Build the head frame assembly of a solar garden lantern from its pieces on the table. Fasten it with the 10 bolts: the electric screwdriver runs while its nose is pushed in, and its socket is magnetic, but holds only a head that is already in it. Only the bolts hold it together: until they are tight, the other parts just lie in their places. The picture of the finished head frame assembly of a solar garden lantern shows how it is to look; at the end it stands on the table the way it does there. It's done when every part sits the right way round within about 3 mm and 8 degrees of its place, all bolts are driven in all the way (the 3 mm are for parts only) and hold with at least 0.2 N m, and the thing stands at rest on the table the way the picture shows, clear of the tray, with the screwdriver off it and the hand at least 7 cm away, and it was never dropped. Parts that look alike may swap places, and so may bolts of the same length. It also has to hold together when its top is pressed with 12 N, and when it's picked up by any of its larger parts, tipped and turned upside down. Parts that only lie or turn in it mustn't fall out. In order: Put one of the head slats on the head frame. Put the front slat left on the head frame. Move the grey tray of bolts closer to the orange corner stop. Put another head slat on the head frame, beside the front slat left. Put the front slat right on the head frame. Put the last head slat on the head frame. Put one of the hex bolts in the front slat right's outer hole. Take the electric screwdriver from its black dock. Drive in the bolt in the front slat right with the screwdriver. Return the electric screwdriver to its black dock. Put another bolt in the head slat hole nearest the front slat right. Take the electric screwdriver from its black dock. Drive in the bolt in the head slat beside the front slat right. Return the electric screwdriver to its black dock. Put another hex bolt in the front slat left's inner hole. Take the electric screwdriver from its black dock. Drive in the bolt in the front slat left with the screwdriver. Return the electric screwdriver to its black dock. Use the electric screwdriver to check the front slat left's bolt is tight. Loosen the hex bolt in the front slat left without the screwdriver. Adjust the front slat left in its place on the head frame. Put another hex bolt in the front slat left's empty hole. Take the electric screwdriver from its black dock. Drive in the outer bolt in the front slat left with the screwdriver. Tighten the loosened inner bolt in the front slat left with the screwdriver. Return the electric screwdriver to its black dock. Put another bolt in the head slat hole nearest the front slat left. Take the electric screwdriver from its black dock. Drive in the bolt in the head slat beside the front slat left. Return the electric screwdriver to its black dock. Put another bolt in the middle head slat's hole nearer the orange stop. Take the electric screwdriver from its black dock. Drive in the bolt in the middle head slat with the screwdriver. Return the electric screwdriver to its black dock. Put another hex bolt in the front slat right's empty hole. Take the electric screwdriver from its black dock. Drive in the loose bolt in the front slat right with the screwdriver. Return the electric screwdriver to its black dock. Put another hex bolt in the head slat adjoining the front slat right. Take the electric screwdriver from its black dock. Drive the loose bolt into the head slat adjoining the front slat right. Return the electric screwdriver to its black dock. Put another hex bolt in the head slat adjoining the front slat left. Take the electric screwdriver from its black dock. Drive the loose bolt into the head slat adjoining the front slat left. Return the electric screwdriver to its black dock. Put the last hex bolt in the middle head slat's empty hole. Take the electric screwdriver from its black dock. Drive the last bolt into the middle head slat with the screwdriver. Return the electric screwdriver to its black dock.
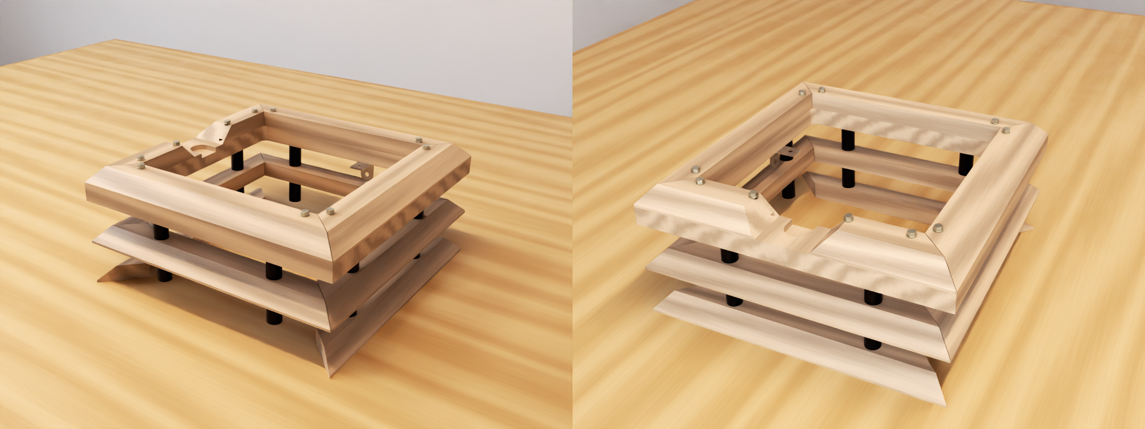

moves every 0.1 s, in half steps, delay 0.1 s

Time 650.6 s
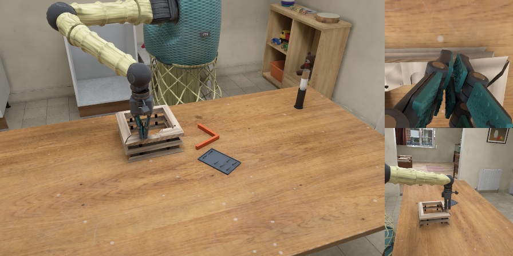C533 R456676510501600495400501496005e367588589

hold
hold
hold
hold
hold
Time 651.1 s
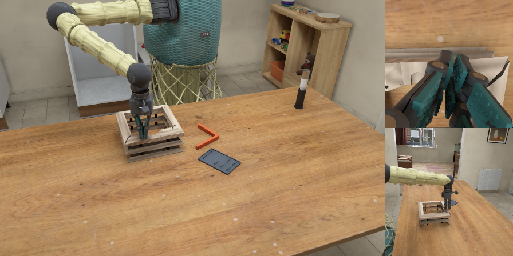C533 R456676510501600494400501496005e367588589

hold
R500502500
R500504500
R499510498
R499514498
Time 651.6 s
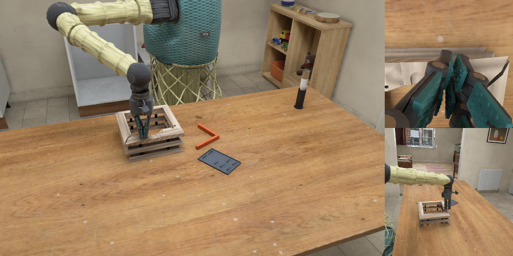C533 R456676510501600494400501495005e367588589

R500518500
R500522500
R500528500
R500532500
R498534501
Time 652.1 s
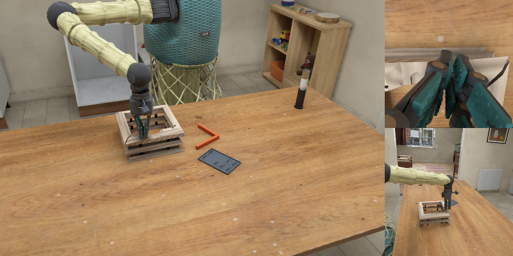C533 R456676510501600495400501495005e368588589

R498538501
R498542501
R498544501
hold
hold
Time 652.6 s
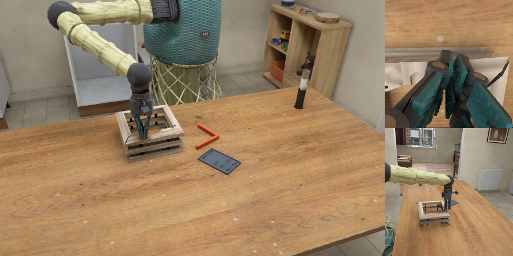C533 R456676510500600495400500495005e368588588

hold
hold
hold
hold
R498546501
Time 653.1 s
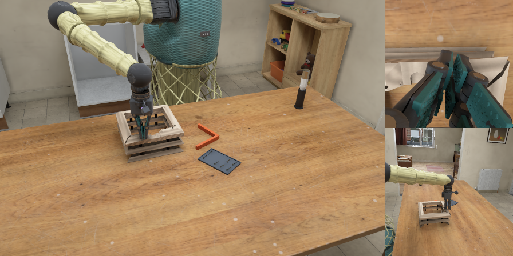C533 R456676510500600495400500495005e368588588

R498550501
R498556501
R500556500497496500500
R501558502497490500500
R501558502499486498500
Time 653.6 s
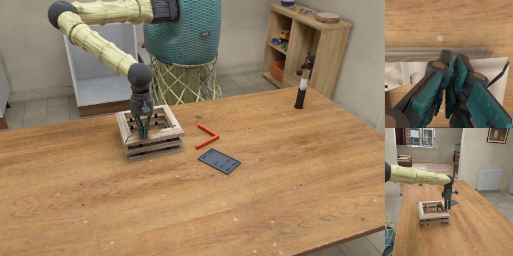C533 R456676510500600495400499493005e369588588

R501558502497486497500
R500558503497490497500
hold
hold
hold
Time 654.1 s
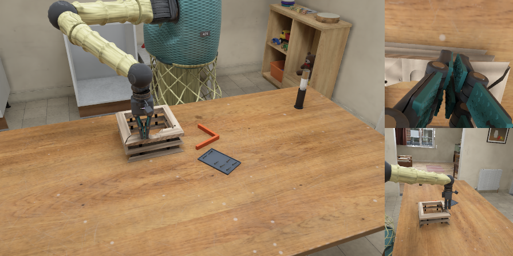C533 R456676510500600496401500485005e369588588

hold
hold
hold
R500556500496496498500
R501556502496492498500
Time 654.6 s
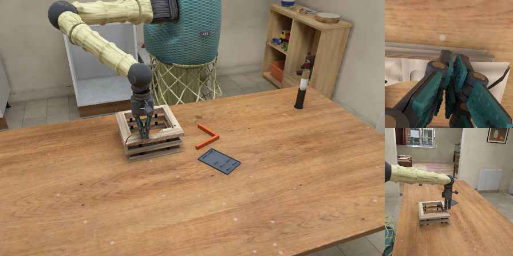C533 R456676510500600496401500485005e369588588

R501556502497486497500
R503556500497484497500
R501556502497488497500e494522502
hold
R500556500496496495500
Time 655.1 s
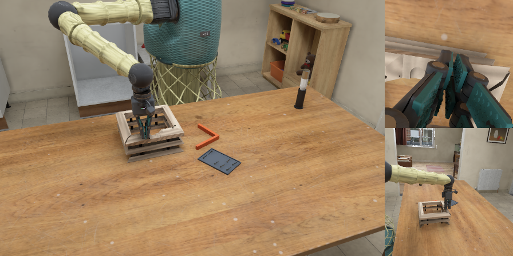C533 R457676510500600496403499476005e369588587

hold
hold
hold
hold
hold
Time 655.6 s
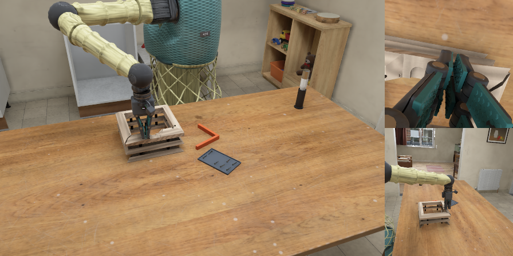C533 R457676510500600496403499475005e369588588

hold
hold
hold
hold
hold
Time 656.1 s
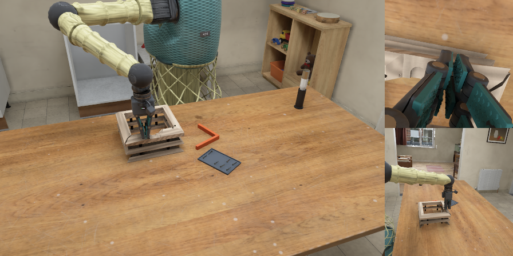C533 R457676510500600496403499475005e369588588

hold
hold
hold
hold
hold
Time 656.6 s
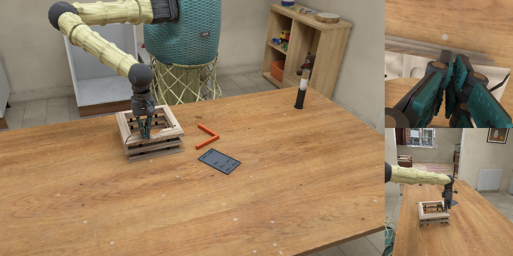C533 R457676510500600496403499475005e369588588

hold
hold
hold
hold
hold
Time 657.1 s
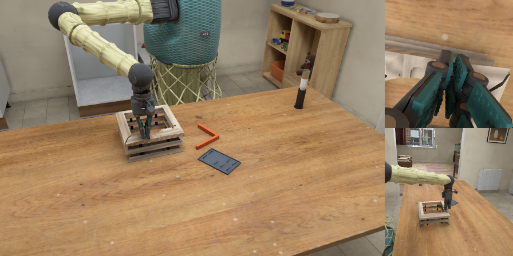C533 R457676510500600496403499475005e369588588

hold
hold
hold
hold
hold
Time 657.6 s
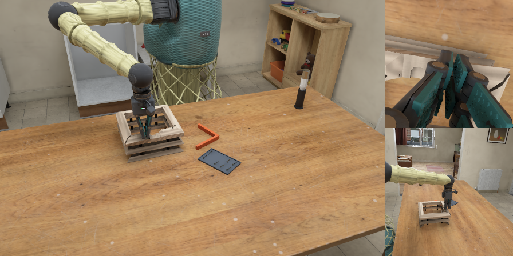C533 R457676510500600496403499475005e369588588

hold
hold
R500556500
hold
hold
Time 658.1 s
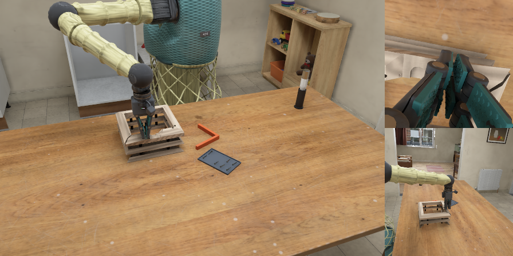C533 R457676510500600496403499475005e369588588

hold
hold
hold
hold
hold
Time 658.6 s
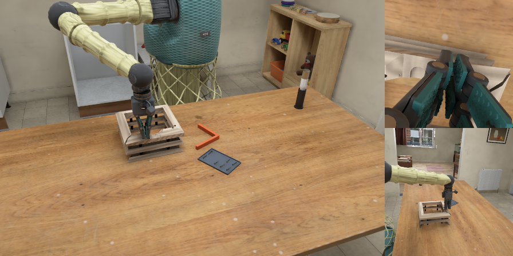C533 R457676510500600496403499475005e369588588

hold
hold
hold
hold
hold
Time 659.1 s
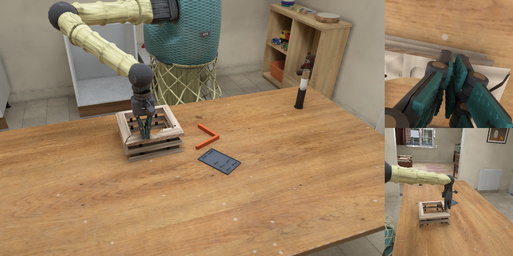C533 R457676510500600496403499474005e369588588

hold
hold
hold
hold
R500554500
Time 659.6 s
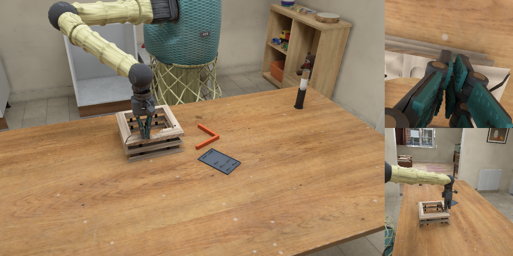C533 R457676510500600496403499474005e369588588

R500550500
R500544500
R500536500
R500530500
R500522500
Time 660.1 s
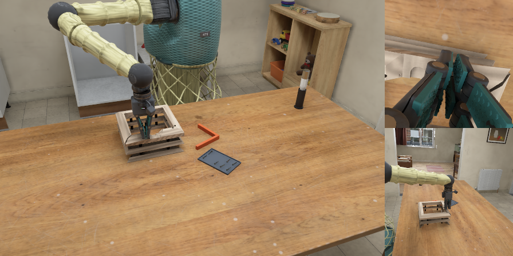C533 R457676510500600496403499474005e369588588

R500516500
R500510500
R500506500
R500502500
R500500500497506500500
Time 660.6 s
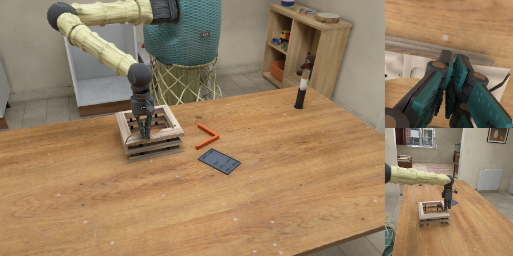C533 R457676510502600495403500475005e368589589

R497500500497518500500
R497500500499528498500
R496500498500532500500
R497500500498528501500
hold
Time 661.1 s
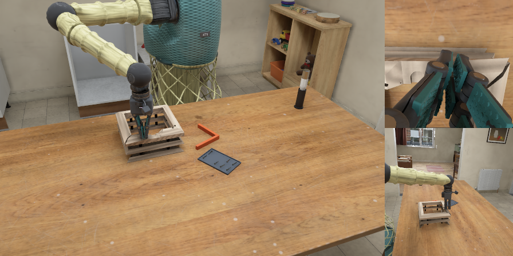C533 R456676510501600494400501495005e367588589

R500500500500504500500
R500500500500502500500
hold
hold
hold
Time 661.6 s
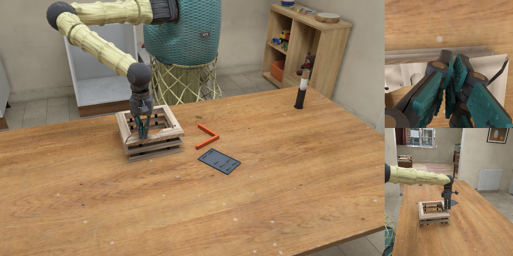C533 R456676510501600494400500499005e367588589

hold
hold
hold
hold
hold
R502504499
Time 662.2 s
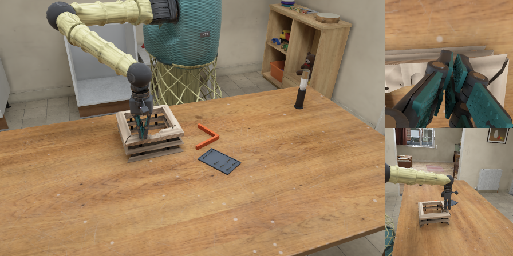C533 R456676510501600494400500499005e367588589

R503506500
R501512502
R501518502
R501526502
R503532503
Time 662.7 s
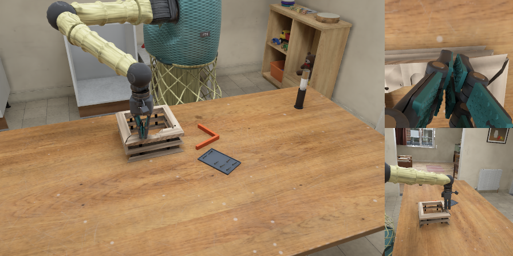C533 R456676510500600494400500499005e368588589

R501538502
R501544502
R501546502e499518498
R501550502
R501554502
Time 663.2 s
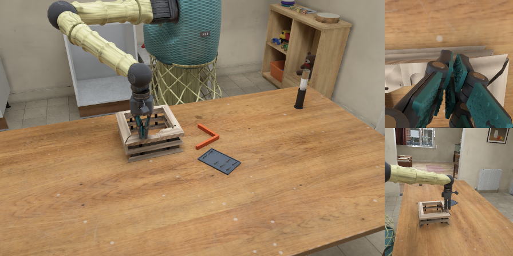C533 R456676510500600495400500499005e368588588

hold
R501556502
hold
hold
hold
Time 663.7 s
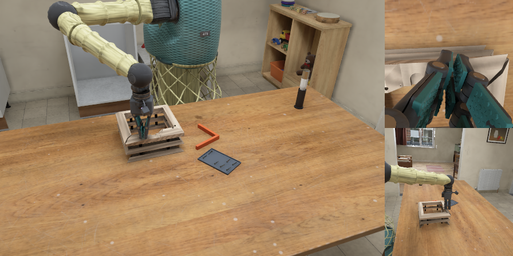C533 R456676510499600495400499498005e369588588

hold
hold
hold
hold
hold
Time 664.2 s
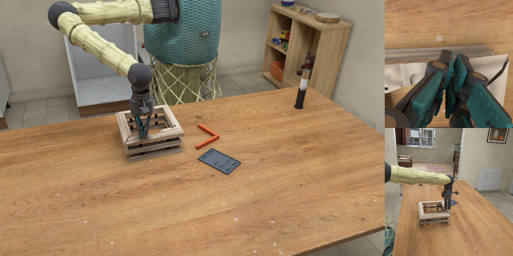C533 R456676510499600495400499498005e369588588

R503558503
hold
R501560502
hold
R504560502497494497500
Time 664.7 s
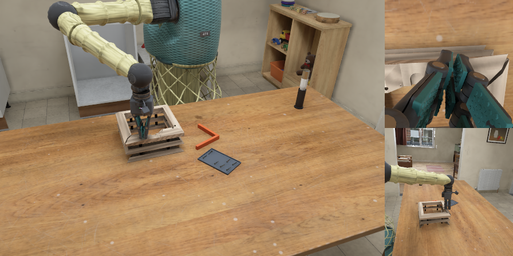C533 R456676510499600495400499498005e369588588

R504560502497488497500
R504560502497482497500
R506560501497480497500
R506560501496480498500
R506560501496482495500
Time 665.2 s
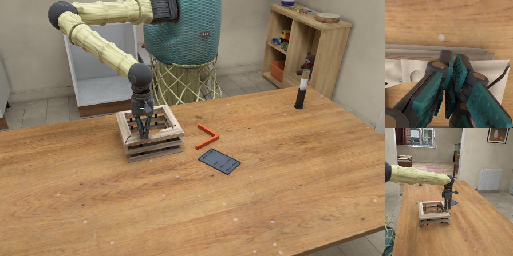C533 R456676510500600496401499487005e369588587

R504560502496488495500
hold
hold
hold
hold
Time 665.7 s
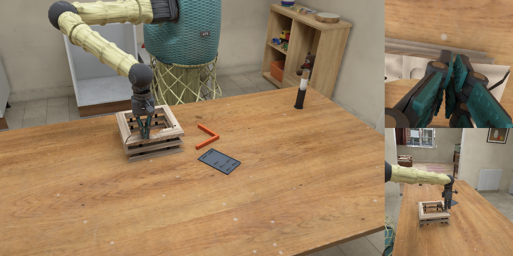C533 R457676510500600496402499479005e369588587

hold
hold
R503560500496496495500
R504560502496488495500
R506560501496482495500
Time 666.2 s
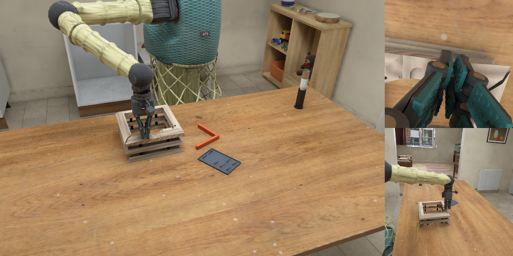C533 R457676510500600496403499478005e369588587

R507560502496480495500
R506560501496484495500
R504560502496490495500
hold
hold
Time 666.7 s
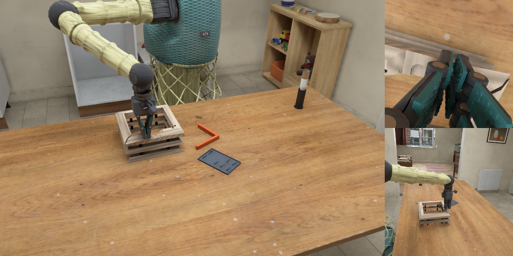C533 R457676510500600496406499465005e370587587

hold
hold
hold
hold
hold
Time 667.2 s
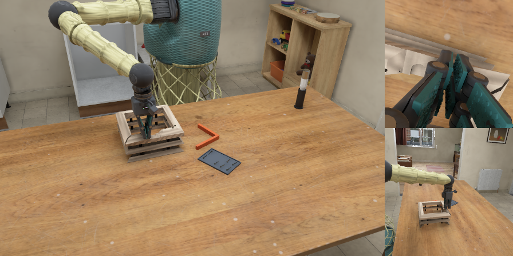C533 R457676510500600496406499465005e370587587

hold
hold
hold
hold
hold
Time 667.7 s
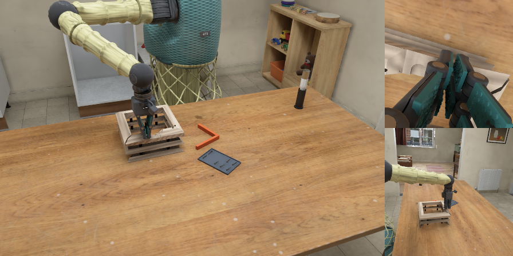C533 R457676510500600496407499464005e370587587

hold
hold
hold
hold
hold
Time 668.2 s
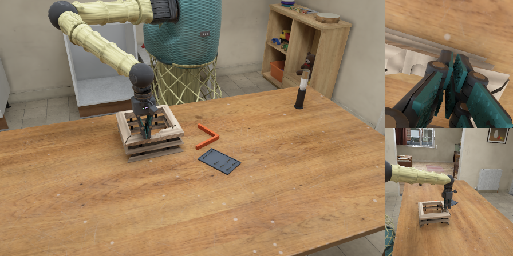C533 R457676510500600496407499464005e370587587

hold
hold
hold
hold
hold
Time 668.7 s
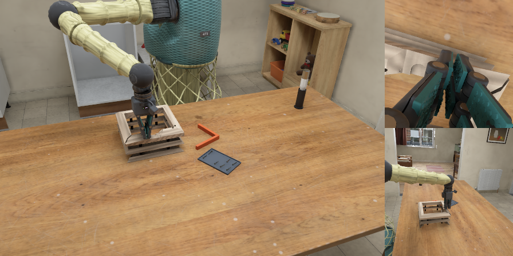C533 R457676510500600496407499464005e370587587

hold
hold
hold
hold
hold
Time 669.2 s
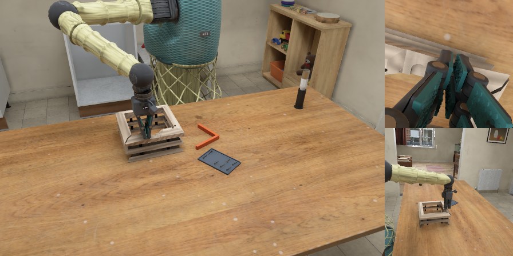C533 R457676510500600496407499464005e370587587

hold
hold
hold
hold
hold
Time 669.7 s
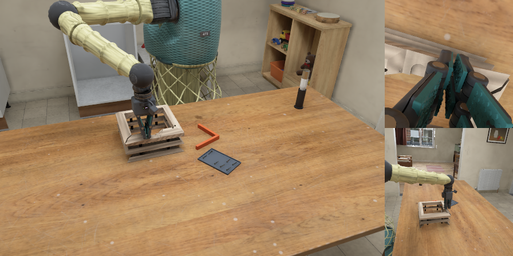C533 R457676510500600496407499464005e370587587

hold
hold
hold
hold
hold
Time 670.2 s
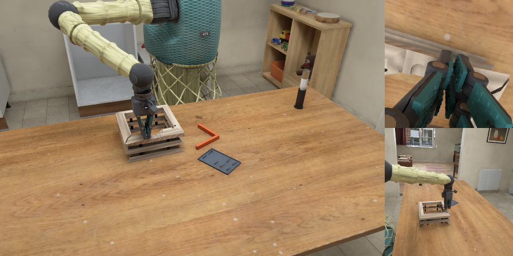C533 R457676510500600496407499464005e370587587

hold
hold
hold
hold
hold
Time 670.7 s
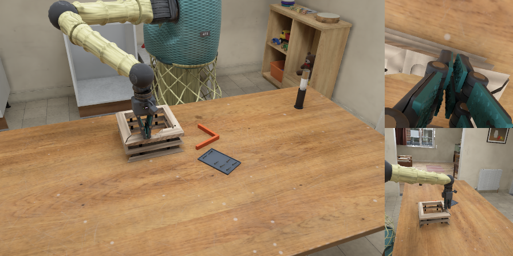C533 R457676510500600496407499464005e370587587

hold
hold
hold
hold
R503558500496494495500
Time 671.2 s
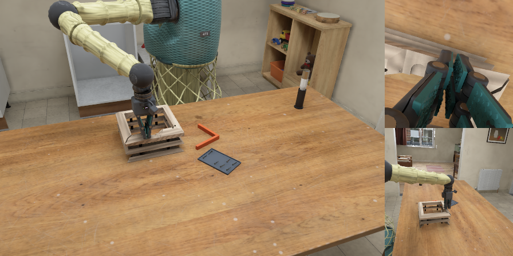C533 R457676510500600496407499464005e370587587

R503558500496486495500
R504558502496480495500
R504558502498476494500e491524505
R504558502498474494500
R505558503498472494500
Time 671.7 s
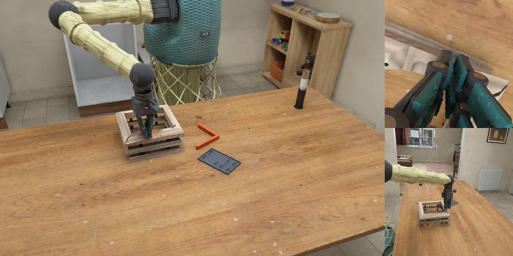C533 R458676510500600496412499453005e370588587

R505558503498470494500
R505558503498470494500
R505556503498472494500
R504556505499472493500
R503556503499482493500
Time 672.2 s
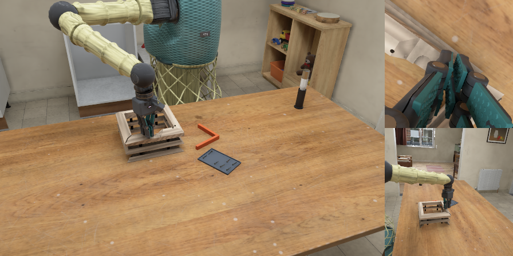C533 R459676511501600497426498432005e370588587

R501556502499492493500
hold
hold
hold
hold
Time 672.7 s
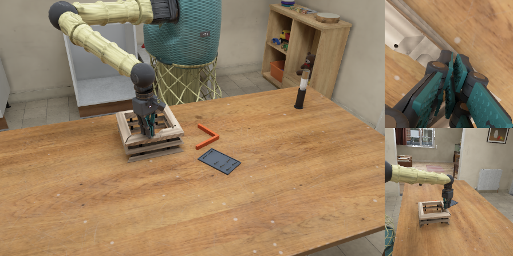C533 R459676511502600497432499426005e370588587

hold
hold
R501556502498496494500
R503558503498486494500
R503558503499476493500
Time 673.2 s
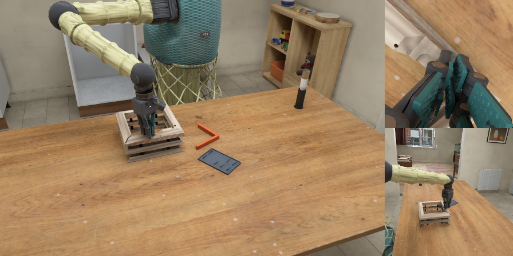C533 R459676511501600497433499426005e370588587

R504558505499470493500
R504558505499466493500
R504558505501466492500e491524505
R503558503501466492500
R501558504501464492500
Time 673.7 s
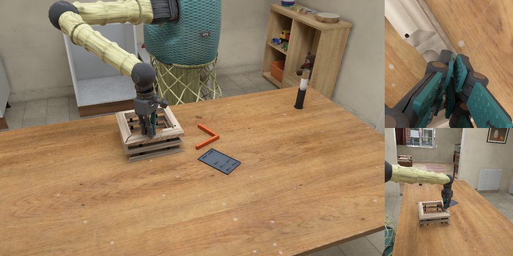C533 R460676512502600497454499411005e370588587

R501558504501464492500
R502558506502466493500
R501558504502470493500
R503556503502480493500
hold
